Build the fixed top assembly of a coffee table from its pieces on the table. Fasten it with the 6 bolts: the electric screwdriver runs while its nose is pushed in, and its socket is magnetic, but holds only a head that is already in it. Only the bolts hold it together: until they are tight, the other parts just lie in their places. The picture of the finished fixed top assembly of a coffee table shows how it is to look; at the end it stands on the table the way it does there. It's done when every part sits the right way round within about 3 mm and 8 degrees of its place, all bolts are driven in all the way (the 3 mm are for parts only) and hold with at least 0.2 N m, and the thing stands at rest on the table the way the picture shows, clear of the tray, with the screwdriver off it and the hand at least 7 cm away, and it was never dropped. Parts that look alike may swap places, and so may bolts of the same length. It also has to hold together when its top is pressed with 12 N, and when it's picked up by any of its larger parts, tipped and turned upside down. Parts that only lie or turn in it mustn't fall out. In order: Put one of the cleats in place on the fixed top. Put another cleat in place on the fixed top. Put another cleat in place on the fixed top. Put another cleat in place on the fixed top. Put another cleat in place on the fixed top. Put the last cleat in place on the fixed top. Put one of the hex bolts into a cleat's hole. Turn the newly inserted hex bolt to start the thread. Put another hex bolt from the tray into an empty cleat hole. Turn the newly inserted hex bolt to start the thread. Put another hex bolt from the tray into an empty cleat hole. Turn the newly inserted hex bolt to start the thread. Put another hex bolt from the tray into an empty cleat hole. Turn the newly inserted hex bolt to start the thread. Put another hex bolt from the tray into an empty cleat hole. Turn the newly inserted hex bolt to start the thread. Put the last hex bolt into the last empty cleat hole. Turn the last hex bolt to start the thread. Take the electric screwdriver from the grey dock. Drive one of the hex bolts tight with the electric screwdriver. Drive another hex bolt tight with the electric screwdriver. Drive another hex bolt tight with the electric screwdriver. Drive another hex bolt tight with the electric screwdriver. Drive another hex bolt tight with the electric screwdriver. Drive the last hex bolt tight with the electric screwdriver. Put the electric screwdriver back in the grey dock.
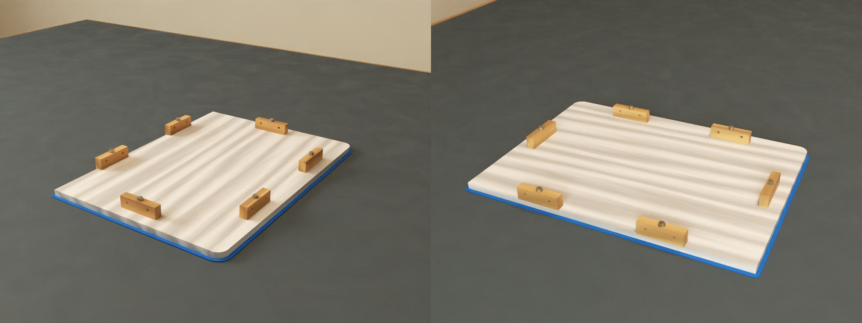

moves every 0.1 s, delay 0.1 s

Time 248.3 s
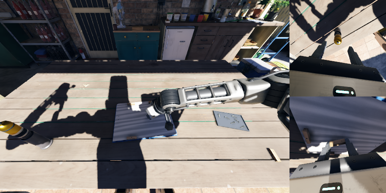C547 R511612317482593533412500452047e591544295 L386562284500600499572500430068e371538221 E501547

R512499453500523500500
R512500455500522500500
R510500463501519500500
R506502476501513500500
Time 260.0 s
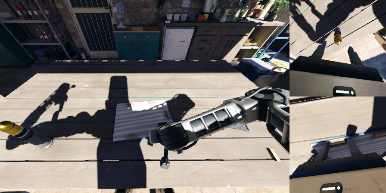C547 R517617295496592538401500488059e588555293 L386562284500600500572500430068e371538221 E501547

R502489501499501500500
R509482500497504500500
R518480500494507500500
R533487499490513499500
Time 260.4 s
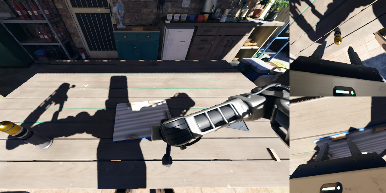C547 R521610295498594534400500494059e592550292 L386562284500600499572500430068e371538221 E501547

R546495497487518498500
R552498497486521497500
R554498498487522495506
R554499497491522494500
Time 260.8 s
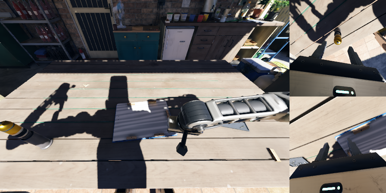C547 R543608294509599514403506524063e609544281 L386562284500600500572500430068e371538221 E501547

R553500494496522492500
R553499492501522490500
R553499490504522490500
R553499489506521490500
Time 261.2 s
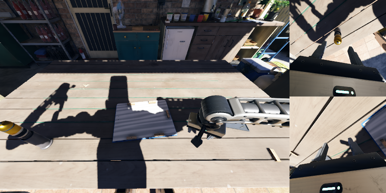C547 R566608291525597508418517554065e620541266 L386562284500600499572500430068e371538221 E501547

R553499489507521490500
R552499490508521490500
R553499491508521489500
R553500490508521489500
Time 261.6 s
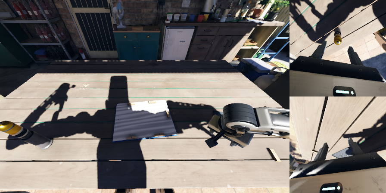C547 R589608287542591507443520579065e627537250 L386562284500600500572500430068e371538221 E501547

R553501489508522490500
R553502487508523490500
R552502485507523490500
R552501484508522490500
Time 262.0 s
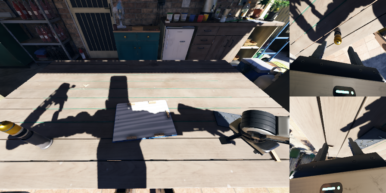C547 R616608280558582499480515597065e630533236 L386562284500600499572500430068e371538221 E501547

R552501484509522489500
R549503485509520489500
R544505487508518489500
R531505491506512492500
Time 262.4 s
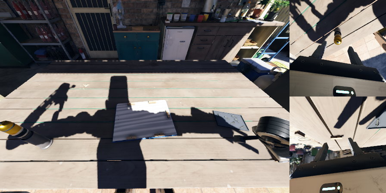C547 R634610275568573491508504600065e630530229 L386562284500600500572500430068e371538221 E501547

R516503496504506496500
R506501498502503498500
hold
hold
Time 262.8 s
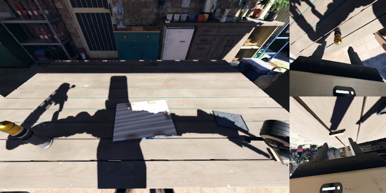C547 R639610274570570490515500599065e630530228 L386562284500600500572500430068e371538221 E501547

hold
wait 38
R500499500502502501500
R500499500506505503500
R501500500511510506500e499497486
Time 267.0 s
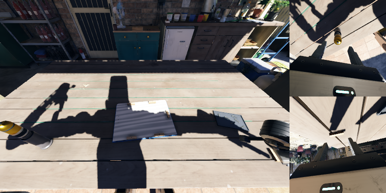C547 R639610273568572490518496598065e630529227 L386562284500600499572500430068e371538221 E501547

R501500500515516508500
R500500500517520510500
R500500500518522511500
R500501499518523511500e497498479
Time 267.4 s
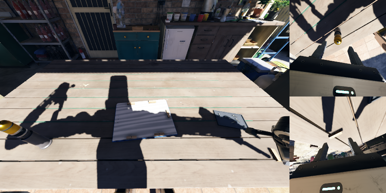C547 R639609274557582492542480588065e629526220 L385561284500600500572500430068e371538221 E501547

R500500499516524512500
R500500500515524512500
R501500500514525512500
R501500500512526512500
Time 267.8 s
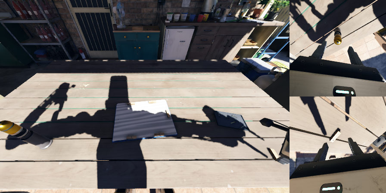C547 R639610273538592495575472560065e628526212 L386562284500600500572500430068e371538221 E501547

R500500500511526513500e497504489
R500501500509526513500
R500501500508527513500
R500500500507527513500
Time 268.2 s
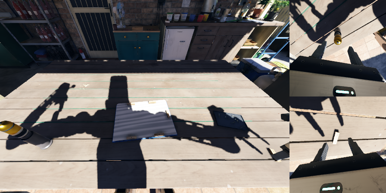C547 R639611273518598498596483521065e627528208 L386562284500600500572500430068e371538221 E501547

R501499500505527513500
R501500501503528513500e499506498
R500500501502528514500 Le500500500
R500500500501527514500e500505500
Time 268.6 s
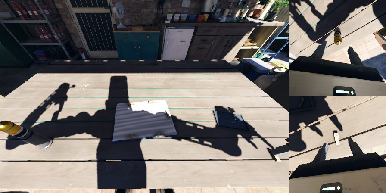C547 R639609274495600502596505473065e626528207 L385561284500600499572500430068e371538221 E501547

R500500500500527514500 Le501498498
R500500500498527515500e501505504
R500500500496527515500 Le500498498
R499500499495526515500e502507506
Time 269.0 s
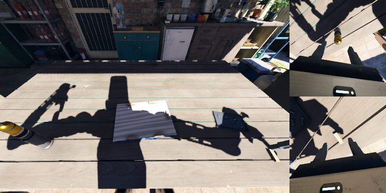C547 R639611274477597506577522440065e627530209 L386563284500600500572500430068e371539221 E501547

R500499500494526515500
R500500500492526515500
R500500500491525516500
R500500499490524516500
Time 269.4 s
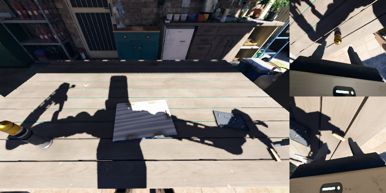C547 R639610274455589509536528411065e628531213 L386562284500600500572500430068e371538221 E501547

R501500500489523516500
R500500500487523516500
R500500500487521516500
R500499500487519515500
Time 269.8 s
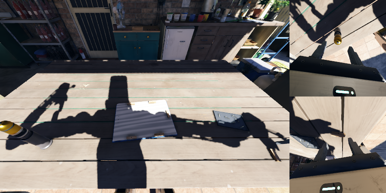C547 R639610274440579512502516401065e630532222 L386562284500600500572500430068e371538221 E501547

R501499501489515512500
R500500501493509508500
R500501500496504504500
hold
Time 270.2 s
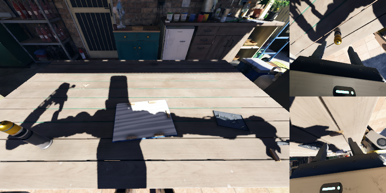C547 R639610274431571514482501402065e630532228 L386562284500600500572500430068e371538221 E501547

hold
hold
hold
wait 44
R500503500
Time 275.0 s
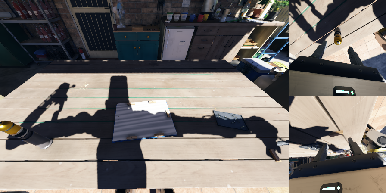C547 R640610274431571513481500402065e630532228 L386562284500600499572500430068e371538221 E501547

R500508500500501500500
R499514501
R499517501
R499513501
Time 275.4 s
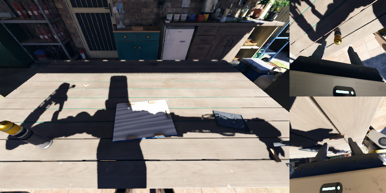C547 R639616274431571514480500402065e630533233 L386562284500600499572500430068e371538221 E501547

R500507500
R500504500
R500504500500500500488
R500503500
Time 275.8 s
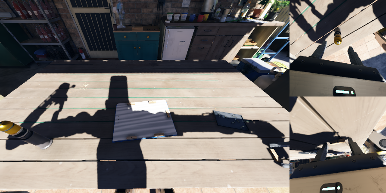C547 R639618274430570514480500402063e630534235 L386562284500600500572500430068e371538221 E501547

R500503501500500500483
hold
R499503501500501499490
hold
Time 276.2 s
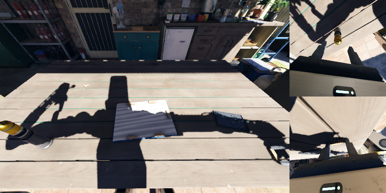C547 R639618274431571514480500402047e630534235 L386562284500600500572500430068e371538221 E501547

hold
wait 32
R500501501
R500493501
R499482501
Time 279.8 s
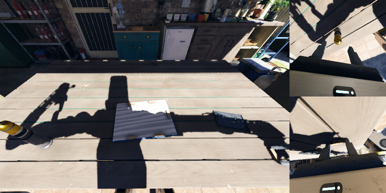C547 R639615274431571514480500402046e630534233 L385562284500600499572500430068e371538221 E501547

R492476502502499498500
R484478505503498495500
R472487510505497491500
R461496515507496487500
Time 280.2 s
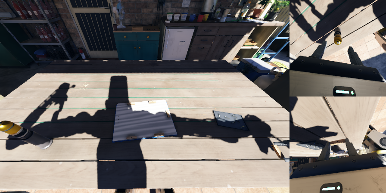C547 R630608277438577516484508402046e629531218 L386562284500600499572500430068e371538221 E501547

R455499517507496485500
R453499518507495484500
R452499518508495484500
R451499519507494484500
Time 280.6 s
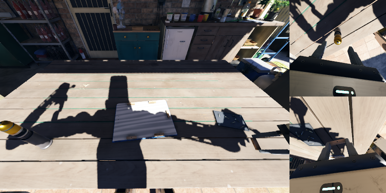C547 R610608285458588522494522403046e627527209 L386562284500600499572500430068e371538221 E501547

R451499520506494484500
R451500520506494484500
R452501520506494484500
R453502520505494483500
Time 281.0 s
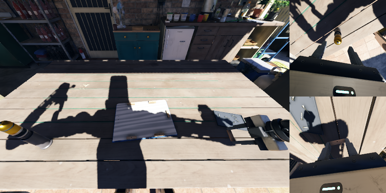C547 R591608293475593526508529405046e629526218 L386562284500600500572500430068e371538221 E501547

R452502519505494483500
R452501519505495483500
R454499519504495483500
R454499519504495483500e479524582
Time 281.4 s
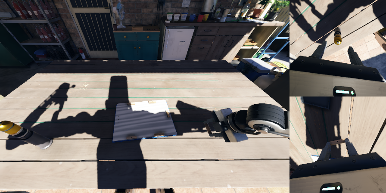C547 R569608301497595531525531408046e628536245 L386562284500600500572500430068e371538221 E501547

R454500520504494482500
R453500520503494482500
R452501519502495483500e440520576
R451501519501494482500 Le500499499
